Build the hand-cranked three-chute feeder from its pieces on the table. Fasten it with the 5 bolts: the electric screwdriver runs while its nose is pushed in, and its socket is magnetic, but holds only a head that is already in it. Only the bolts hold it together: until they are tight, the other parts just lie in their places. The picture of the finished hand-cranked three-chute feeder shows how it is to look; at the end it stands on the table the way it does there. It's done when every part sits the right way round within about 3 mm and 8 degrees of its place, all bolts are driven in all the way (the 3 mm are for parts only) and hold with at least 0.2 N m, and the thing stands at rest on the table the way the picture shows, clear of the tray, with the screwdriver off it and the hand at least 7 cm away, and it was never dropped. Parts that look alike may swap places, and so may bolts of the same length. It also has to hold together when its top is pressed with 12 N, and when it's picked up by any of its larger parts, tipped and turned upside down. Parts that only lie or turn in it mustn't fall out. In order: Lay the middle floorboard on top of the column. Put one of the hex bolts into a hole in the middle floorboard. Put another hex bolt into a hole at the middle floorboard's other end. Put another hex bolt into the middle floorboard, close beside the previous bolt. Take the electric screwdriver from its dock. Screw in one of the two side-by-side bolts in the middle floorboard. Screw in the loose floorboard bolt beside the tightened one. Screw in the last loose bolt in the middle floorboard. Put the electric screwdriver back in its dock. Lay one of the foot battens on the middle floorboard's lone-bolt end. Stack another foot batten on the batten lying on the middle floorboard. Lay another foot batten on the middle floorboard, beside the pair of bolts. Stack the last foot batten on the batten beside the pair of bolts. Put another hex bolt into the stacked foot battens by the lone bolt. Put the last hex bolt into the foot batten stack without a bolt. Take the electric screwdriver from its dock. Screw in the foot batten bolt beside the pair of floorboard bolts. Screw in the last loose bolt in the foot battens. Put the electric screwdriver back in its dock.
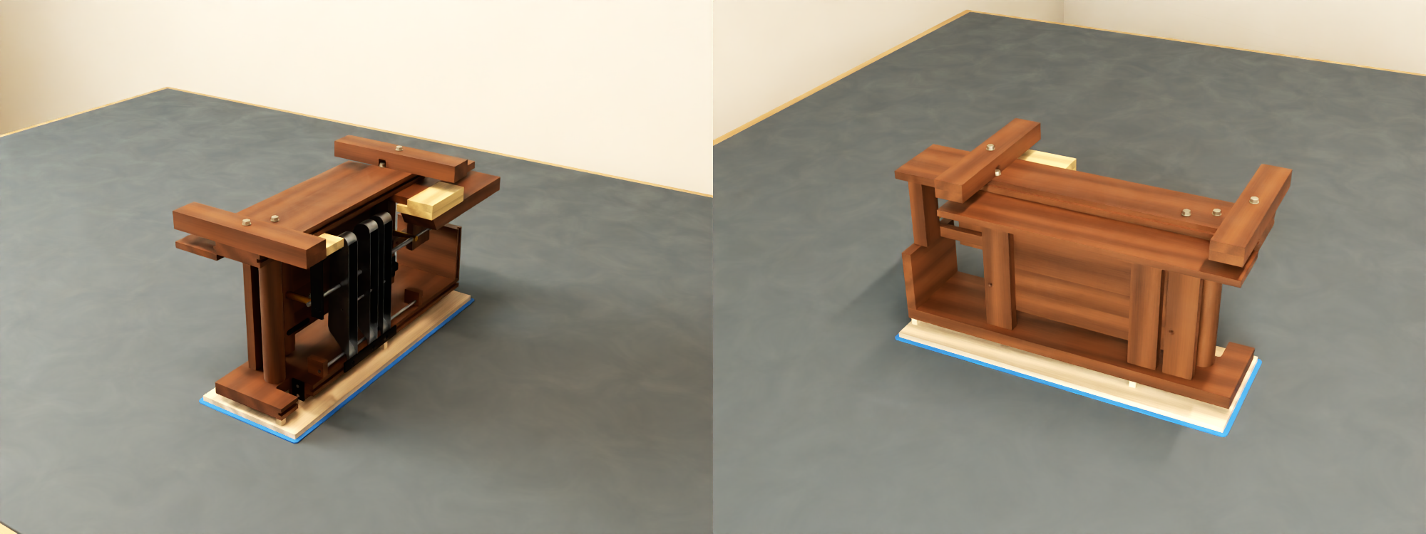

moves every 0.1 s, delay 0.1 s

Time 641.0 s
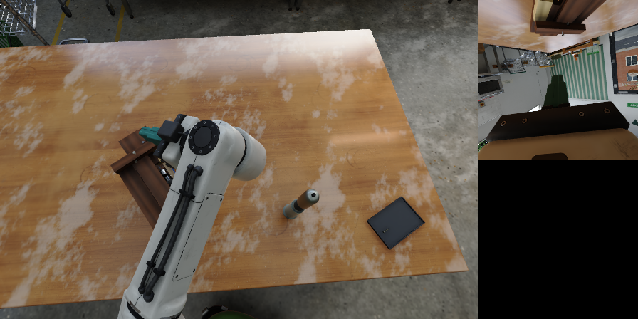C568 R450605307416538539458500409000e469587206 E520568

R512504499496511493500
R512504499496512493500e492493487
R512505499495512493500
R512505498495511493500
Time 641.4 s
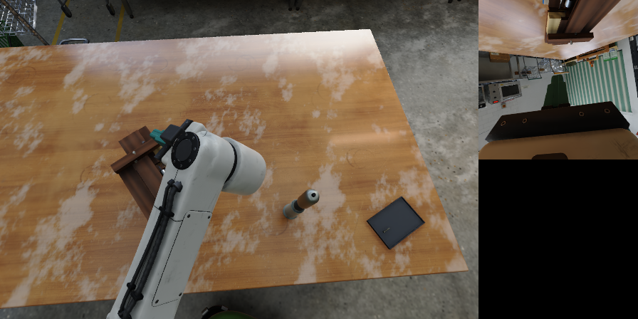C568 R455606306428548550443500418000e467586200 E520568

R514505498495511493500
R513504498495511494500
R513504498494511494500
R513505497494511494500
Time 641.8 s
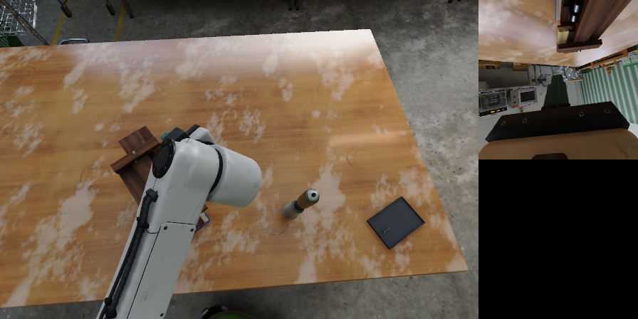C568 R460608306440557556432500427000e464583196 E520568

R513504497494511494500
R513504497494511494500e491487495
R512505497494511495500
R512505496493512495500
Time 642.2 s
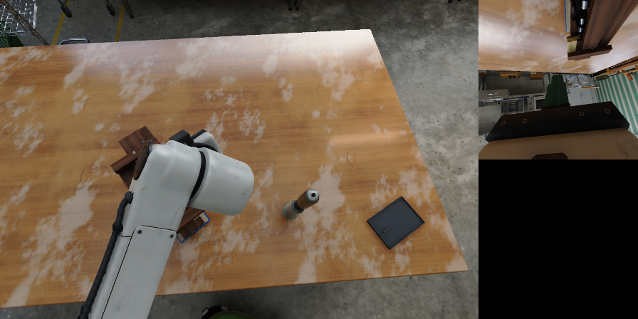C568 R467611304456568559420501440000e461579193 E520568

R513505496493512495500
R513504497493511496500
R513504497493511496500
R513504497492511496500
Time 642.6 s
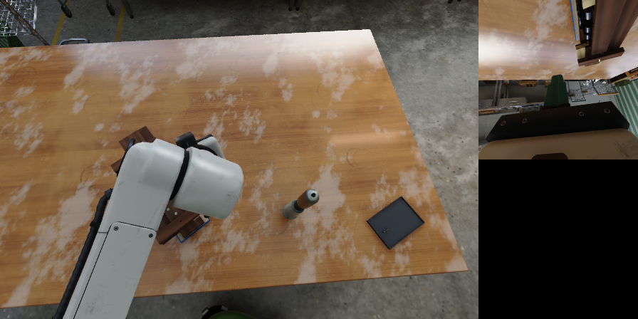C568 R472613303471576558411501454000e458574192 E520568

R513504496492511497500
R513504496493511497500
R513504496493511497500
R512504495492511497500
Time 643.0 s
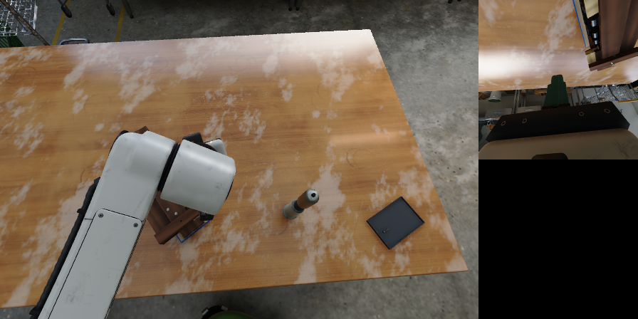C568 R478615301483583553405501469000e455570194 E520568

R513504495492512498500
R512503495492511498500e493487510
R512503495492511499500
R512503495492511499500
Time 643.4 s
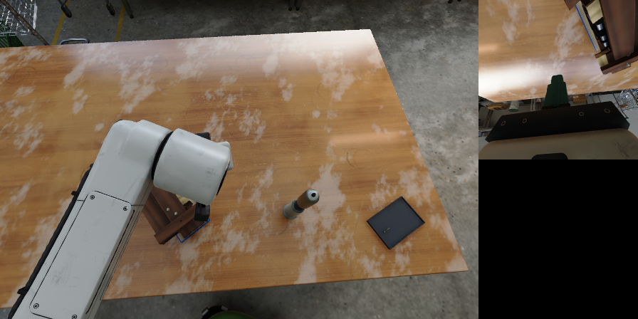C568 R483616299494589544401501485000e453565197 E520568

R513504495492511499500
R512504495491511499500
R512503495491511500500
R512503495492511501500
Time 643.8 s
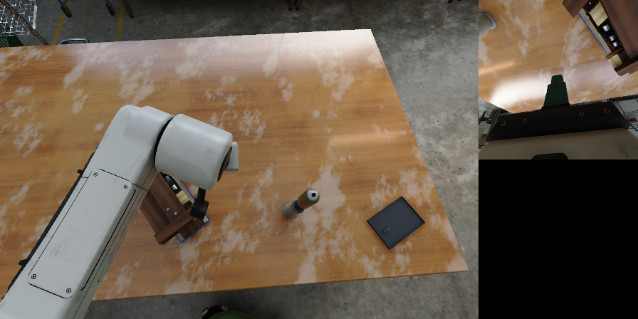C568 R488618297501594533400501501000e451561203 E520568

R512503495492512501500
R511503495492511501500
R512503495492511501500
R511503495492511501500
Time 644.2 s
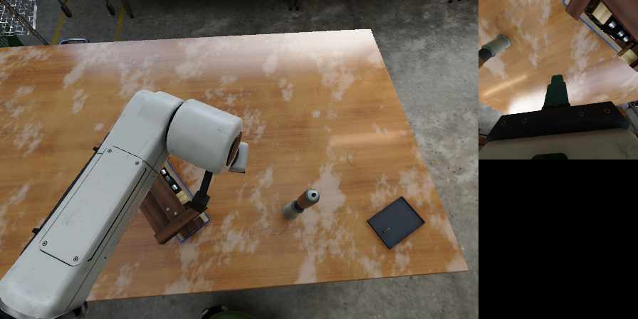C568 R493619295504598522402500518000e451558209 E520568

R511502494492512502500
R511501494492513503500
R513500494493514503500
R514498494493516503500e502489519
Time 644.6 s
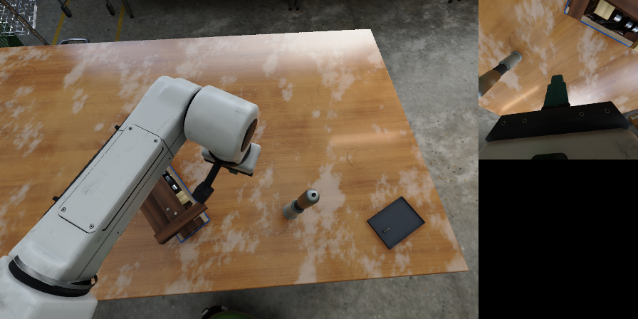C568 R497620293504599511406500533000e452555217 E520568

R516496493494518502500
R516494494496518502500
R516492495498516502500
R515491495499515501500
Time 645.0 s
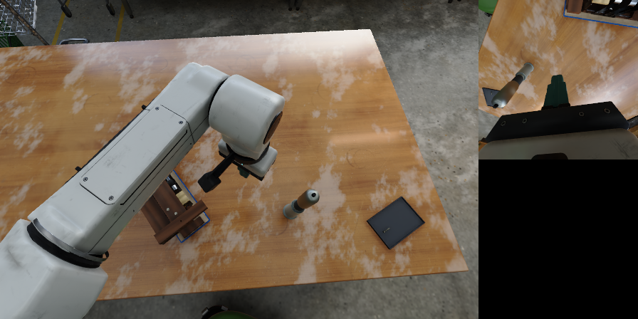C568 R505618290501600502419500558000e453551224 E520568

R514491495499515500500
R513490496500514500500
R514489496500514500500e501489509
R514489496500514500500
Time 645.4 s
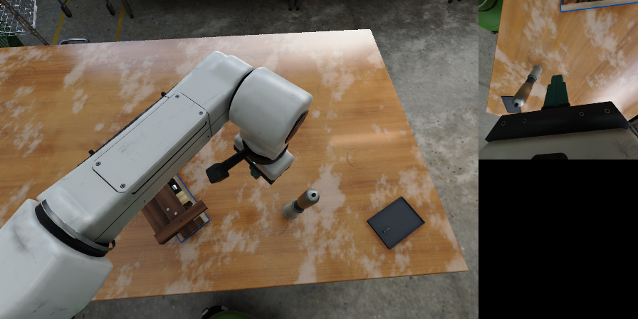C568 R511614288501600501433500574000e454548228 E520568

R514490496500514500500
R514491496500513500500
R514491496500513500500
R512491496500512500500
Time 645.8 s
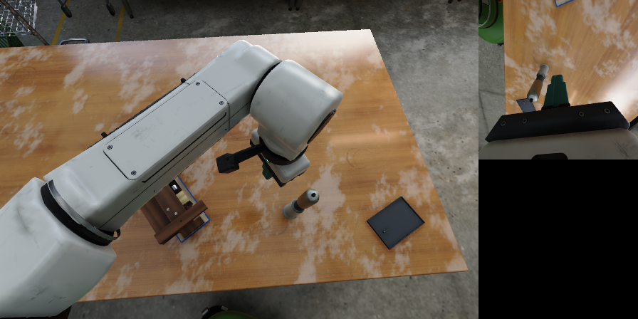C568 R517610286501600501449500586000e454545232 E520568

R506495498500507500500
R502498499
hold
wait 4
R502498499500503500500
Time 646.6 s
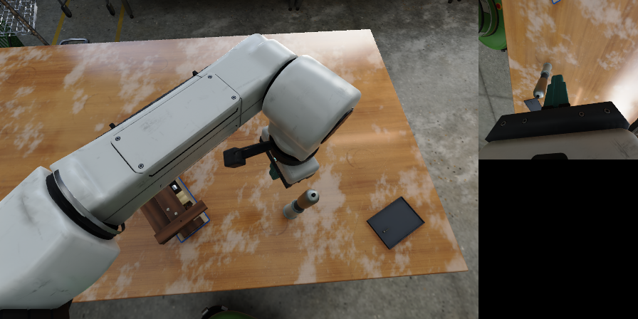C568 R519608286501600501457500590000e455543234 E520568

R508494498500508500500
R512491497499512500500
R514490496499514500500
R513490496500514500500
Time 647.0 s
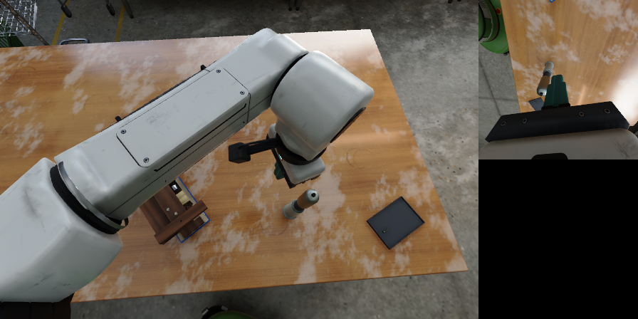C568 R521607285501600501464500593000e456542236 E520568

R513490497500514500500
R513490497500514500500
R514490496500514499500
R514490495500513499500e504491510
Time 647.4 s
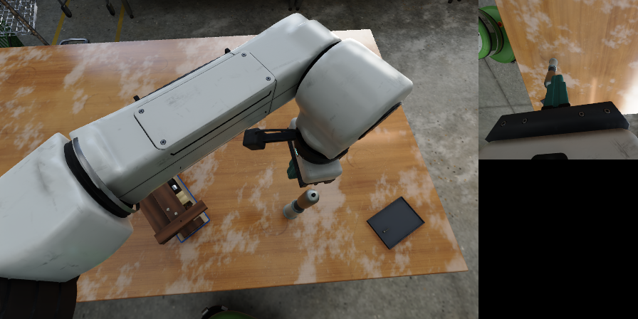C568 R528602284501600500486500599000e457539240 E520568

R512490496500513500500e505494510
R513490496500514500500e506501509
R514490496500514500500
R514492496500514500500
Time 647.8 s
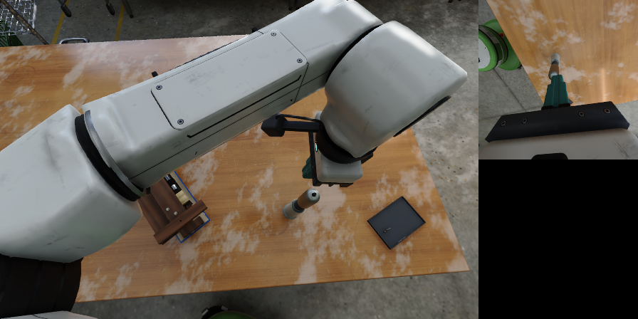C568 R533597282501600500507500600000e459537244 E520568

R515492496500515500500e508499511
R516494494500517500500e510505511
R518498494500519500500
R518504495500519500500
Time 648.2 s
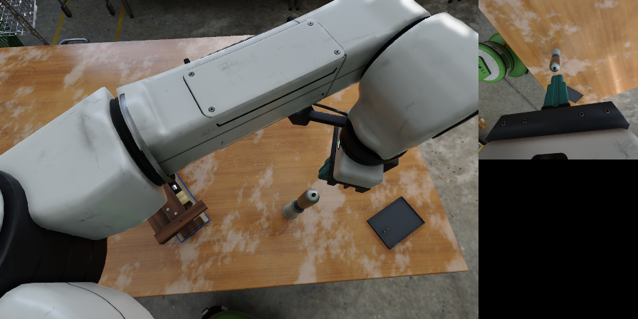C568 R539595280501600500526500597000e463538249 E520568

R518508495500519500500
R517512494500518500500
R516514495500516500500
R514515496500515500500
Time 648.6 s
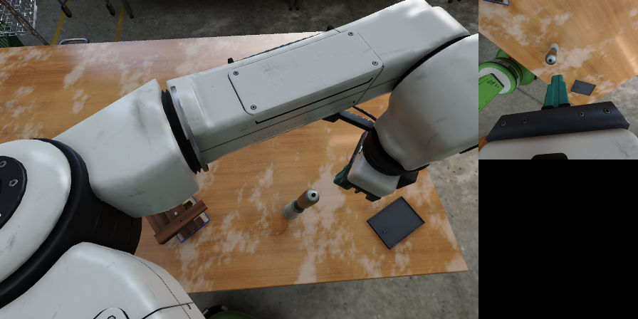C568 R547598278501600500555500584000e468540254 E520568

R513516497500514500500
R513516496500513500500
R514516495500513500500
R514516495500514499500
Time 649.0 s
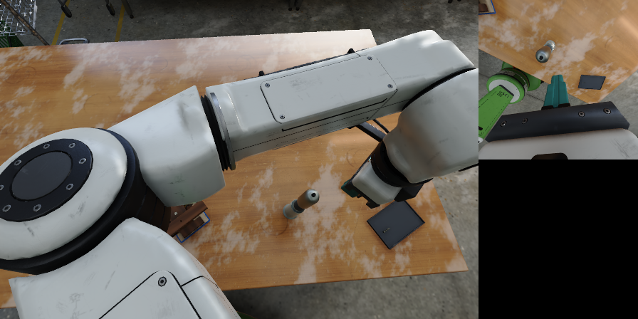C568 R553605276500600499571500571000e473543258 E520568

R513516496500514500500
R513515496500514500500
R514515496500514500500
R514516496500513500500
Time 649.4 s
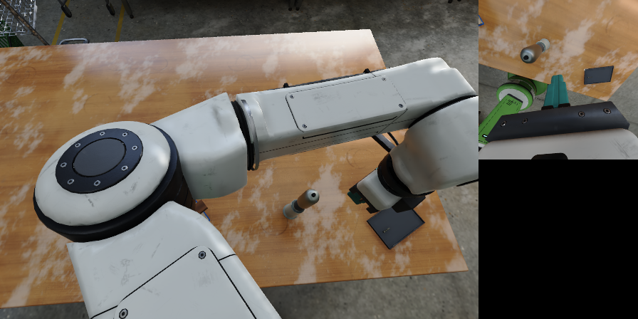C568 R559612274500600499584500554000e477546262 E520568

R513516496500513500500
R513515497500514499500
R513515496500514499500
R513515496500514500500e514503509
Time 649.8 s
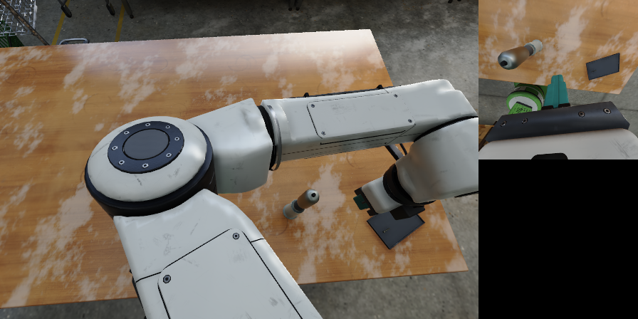C568 R564618273500600499592500539000e483549265 E520568

R513515496501514500500
R513515497501513500500
R514515496500513500500
R514515496500514500500
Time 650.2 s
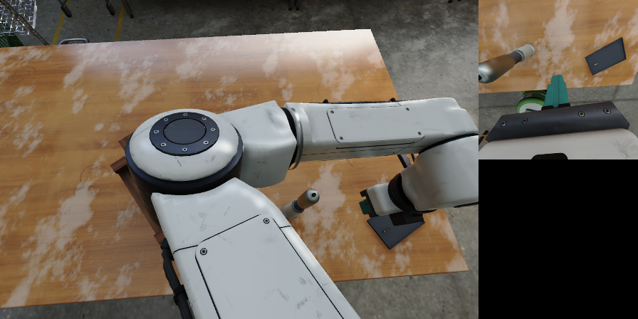C568 R570625271500600500599500517000e489551268 E520568

R514516496500514500500
R514516496500514500500
R513516496500514500500
R513516495500514499500
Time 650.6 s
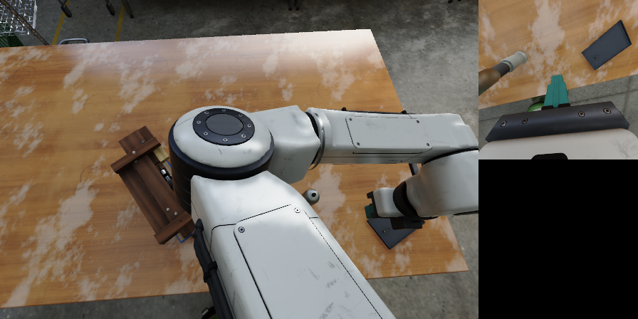C568 R576631270500600500600500499000e496554271 E520568

R512516495500513499500
R513516496500513500500
R513516496500514500500
R513515496500514500500
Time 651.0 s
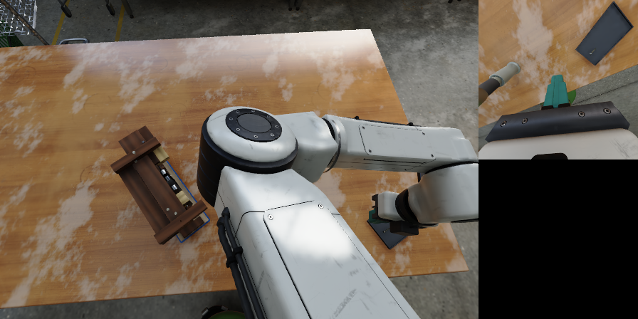C568 R582639268500600500597500476000e502557273 E520568

R513515496500513500500
R513516495500513500500
R513516496500514500500
R513515496500514500500
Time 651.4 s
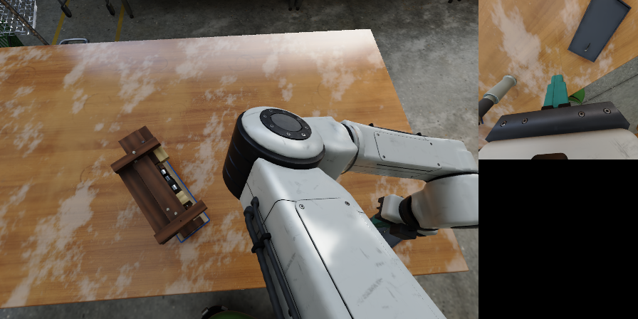C568 R587646266500600499590500457000e510560275 E520568

R513515496500514500500
R513515496500514499500
R513515496500514499500
R514515495500513500500
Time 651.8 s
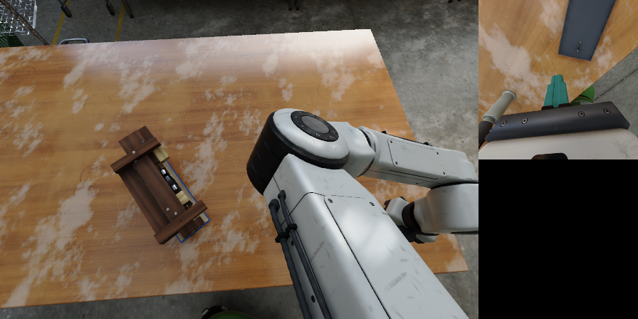C568 R593653264500600499579500439000e517562276 E520568

R513516495500513500500
R513516495500514500500
R513515496500514500500
R512515497500513500500
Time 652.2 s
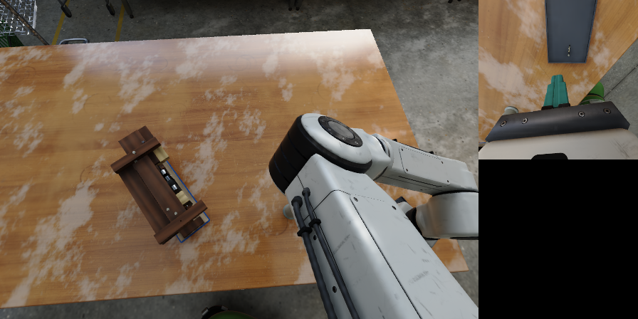C568 R598659263500600499567500426000e525565276 E520568

R511514498501512499500
R510512498501510499500
R508510498500507500500
R505510499500505500500
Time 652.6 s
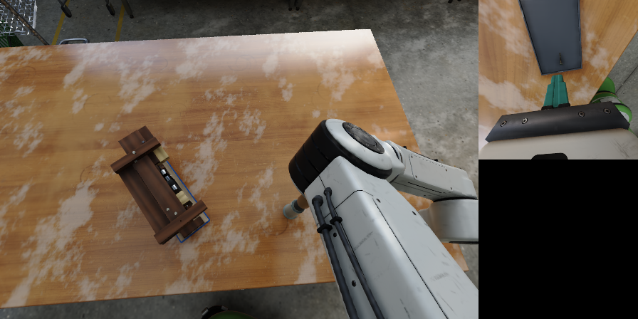C568 R603666261500600500551500414000e532567275 E520568

R503512499
R502511499
R501506500
R500502500
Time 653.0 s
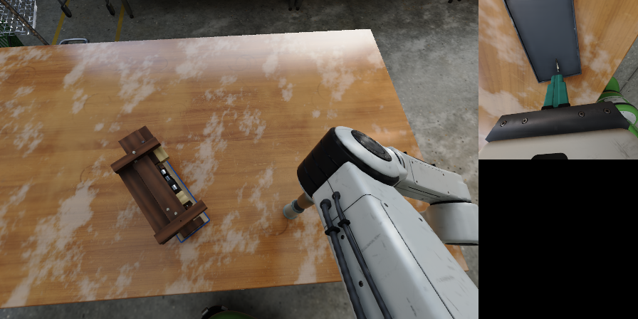C568 R605671261500600500547500412000e535570274 E520568

hold
hold
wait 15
R500500499
R499502498
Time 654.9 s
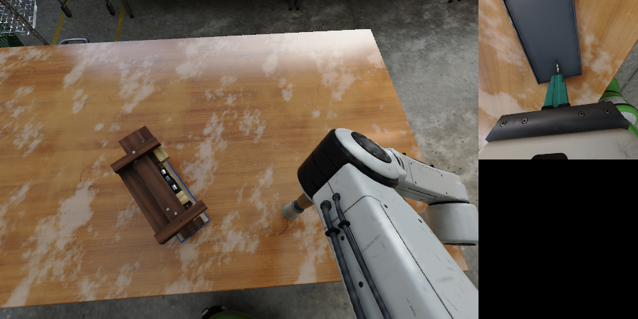C568 R605671261500600500547500412000e535570274 E520568

R498503496
R498504496
R498504498
R499505500
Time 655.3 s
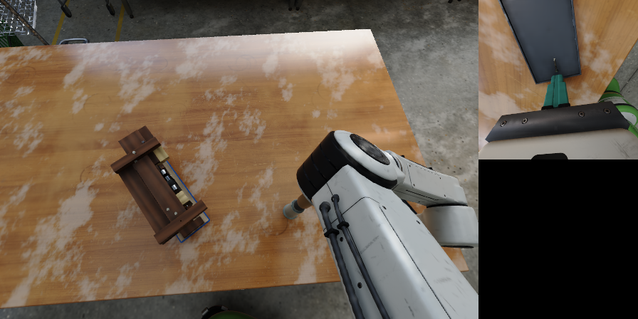C568 R604673260500600500547500412000e535571273 E520568

hold
R500502500
R500502501
hold
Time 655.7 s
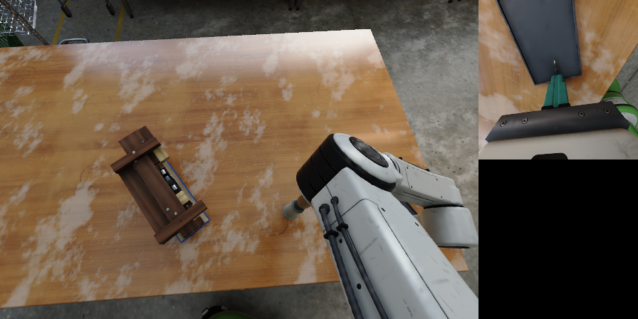C568 R604674260500600500547500412000e535572273 E520568

R500501500
R500500500
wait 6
R500499500
R501499500
R504499502
R507499503
R508499504
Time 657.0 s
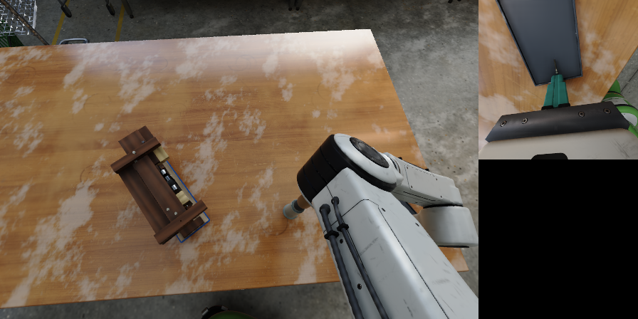C568 R605674260500600500547500412000e535572273 E520568

R506498503500501500514
R503495501
R502492501
R504491503
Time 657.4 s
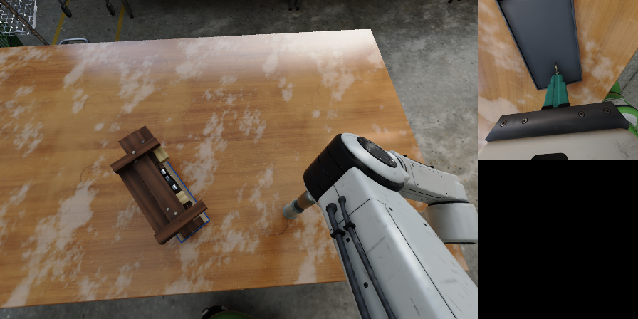C568 R607674261500600500546500411000e537572273 E520568

R504493503
R502496501
hold
hold
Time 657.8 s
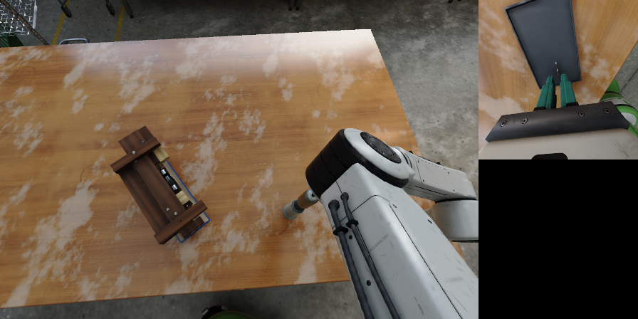C568 R608670262500600500546500411014e538570274 E520568

R500500500
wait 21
R501502500500499500500
R501505499
R500506499500498500500
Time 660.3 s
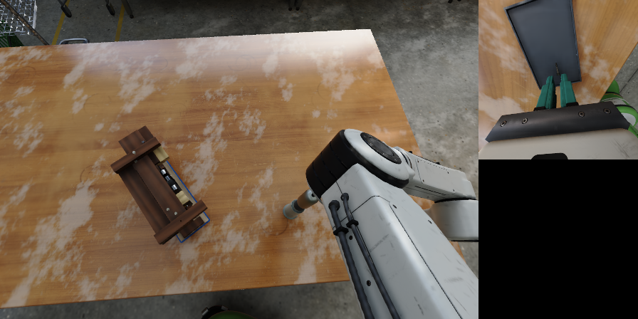C568 R609671262500600500547500412014e538570274 E520568

R500505499
R500505500
R501505499
R500504499
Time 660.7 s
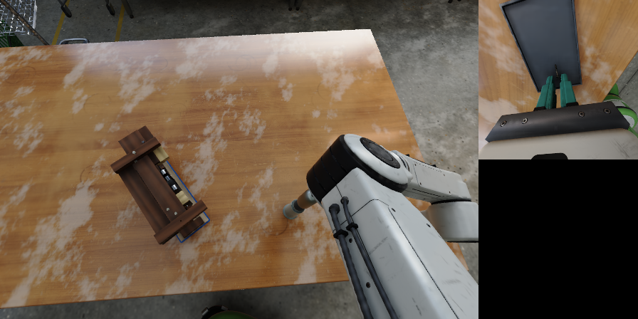C568 R609673262500600500548500412014e538572273 E520568

R500502500
R500502500
R500502500
R500502500
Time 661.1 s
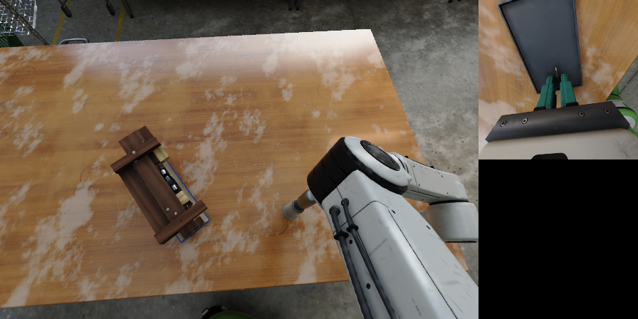C568 R609675262500600500548500412014e539573272 E520568

hold
R500501500
R500501500
R500500500
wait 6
R500499500
R500499500500500500486
hold
R500499500
hold
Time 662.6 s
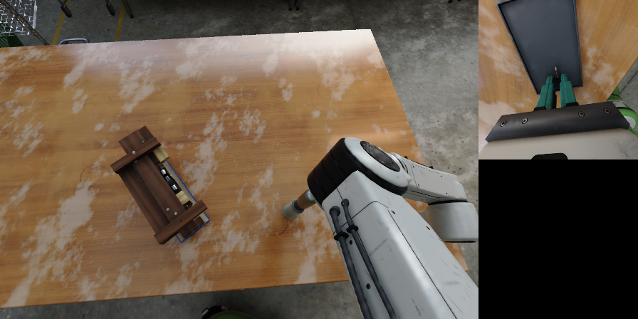C568 R609675262500600500548500412014e539573272 E520568

hold
hold
hold
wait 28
R500498500
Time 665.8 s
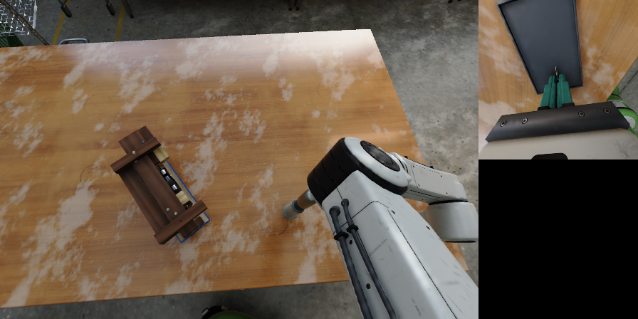C568 R609675262500600500548500412006e539573272 E520568

R500494500
R499488500
R497481500499498500500
R495477500499496500500
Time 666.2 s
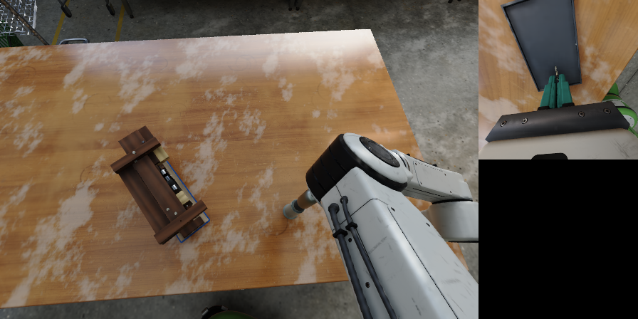C568 R609672262500600500549500413006e538572273 E520568

R491478500500494500500
R486479499500492500500
R482477500500489500500
R479475500500487500500
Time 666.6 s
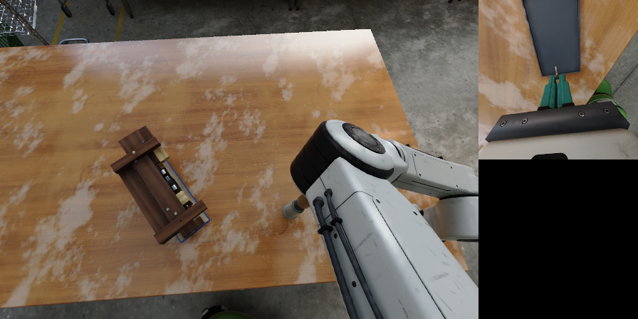C568 R605663262501600500556500417006e532567275 E520568

R478475500500487501500
R478475500500487501500
R478475499500486500500
R478475499500486500500
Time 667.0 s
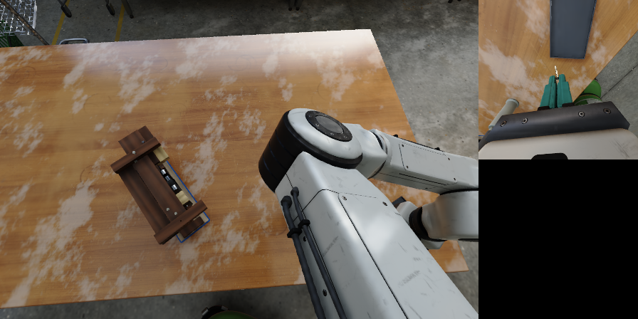C568 R595651262500600500572500431006e520562276 E520568

R477475500499486500500
R477474501499486501500
R476474500500486501500
R476475499500487500500
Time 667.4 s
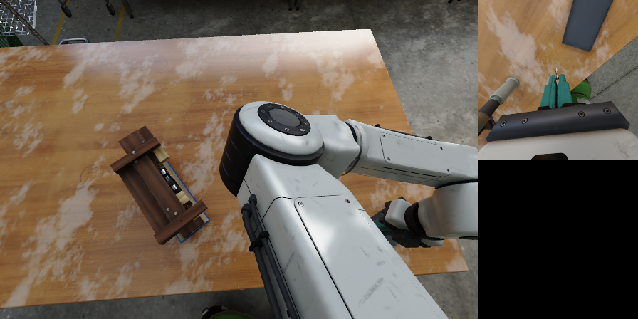C568 R585640262500600499585499448006e508557275 E520568

R477475499500487500500
R478475499500487500500
R478475499500486500500
R476475499500486501500
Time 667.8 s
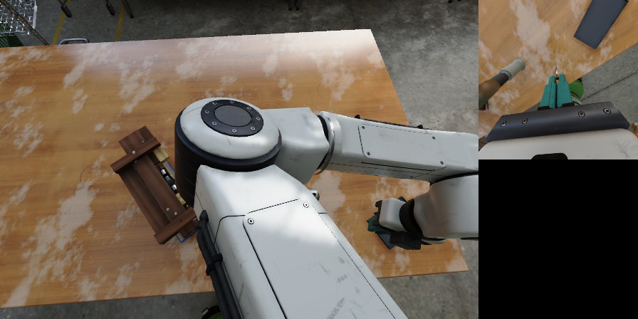C568 R575630262501600500594499465006e496552272 E520568

R477475499499486501500
R478475500499487500500
R478476500500487500500
R478476500500486500500
